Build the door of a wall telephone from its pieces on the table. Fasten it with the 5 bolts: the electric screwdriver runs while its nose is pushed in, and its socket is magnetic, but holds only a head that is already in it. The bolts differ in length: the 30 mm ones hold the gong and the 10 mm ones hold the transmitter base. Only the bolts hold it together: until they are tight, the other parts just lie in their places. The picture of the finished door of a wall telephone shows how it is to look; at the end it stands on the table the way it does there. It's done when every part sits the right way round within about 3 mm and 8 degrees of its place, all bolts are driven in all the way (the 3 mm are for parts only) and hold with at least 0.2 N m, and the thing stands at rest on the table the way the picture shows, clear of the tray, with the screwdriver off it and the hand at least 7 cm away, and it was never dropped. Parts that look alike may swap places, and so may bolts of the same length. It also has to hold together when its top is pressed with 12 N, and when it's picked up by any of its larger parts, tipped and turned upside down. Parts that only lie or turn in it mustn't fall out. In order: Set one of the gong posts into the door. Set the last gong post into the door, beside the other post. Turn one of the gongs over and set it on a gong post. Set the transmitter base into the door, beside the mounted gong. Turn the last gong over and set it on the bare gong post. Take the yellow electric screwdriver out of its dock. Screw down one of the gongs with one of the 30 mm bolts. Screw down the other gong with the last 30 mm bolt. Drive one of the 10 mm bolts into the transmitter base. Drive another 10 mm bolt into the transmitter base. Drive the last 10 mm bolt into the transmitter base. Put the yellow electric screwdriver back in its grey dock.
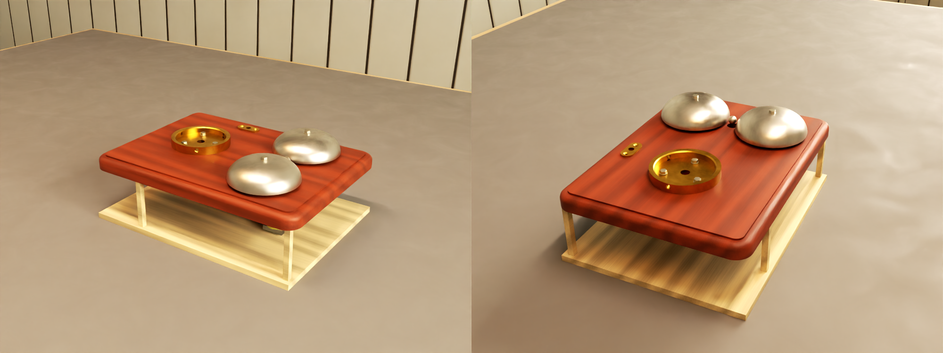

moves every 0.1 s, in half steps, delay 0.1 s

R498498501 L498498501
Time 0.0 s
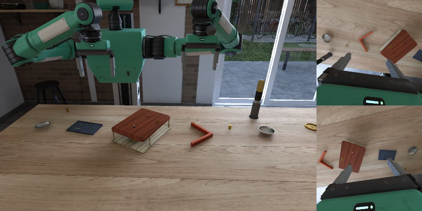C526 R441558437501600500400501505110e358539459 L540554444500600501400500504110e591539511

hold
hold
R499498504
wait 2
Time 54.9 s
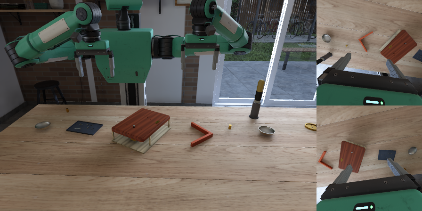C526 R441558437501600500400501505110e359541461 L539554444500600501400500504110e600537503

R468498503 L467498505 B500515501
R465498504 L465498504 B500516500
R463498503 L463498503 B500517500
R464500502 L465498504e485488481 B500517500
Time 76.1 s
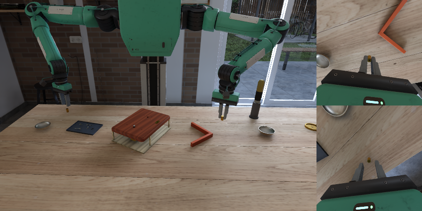C526 R368624509500600499416500554035e328506565 L570616457501600500411500546011e640527504

L407478476500486500500
L407478476499488502500
L407478476499488502500
L405478475500486500500e435512426
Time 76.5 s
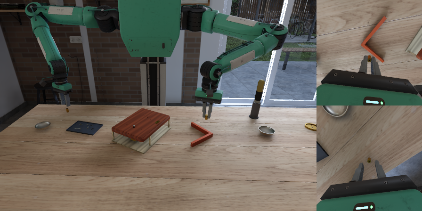C526 R368623509500600499416500554035e328505566 L552612452501600501408500538011e632530492

L405480475500486500500
L406482473499488502500
L406482473499488502500
L408480474500486500500e421506438
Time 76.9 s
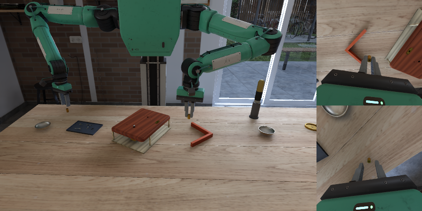C526 R367624509500600499416500554035e328505565 L531608446501600501404500528011e617534477

L408480474500486500500
L408482474499488502500
L407488476499486502500
L407494476498486499500e408506457
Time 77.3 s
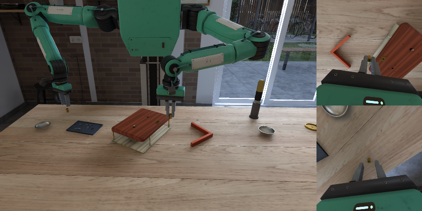C526 R367624509500600499416500554035e328505565 L510604440501600501402500519011e599535465

L408496474498488499500
L410496474499488502500
L428510482499490502500
L452526487498492501500
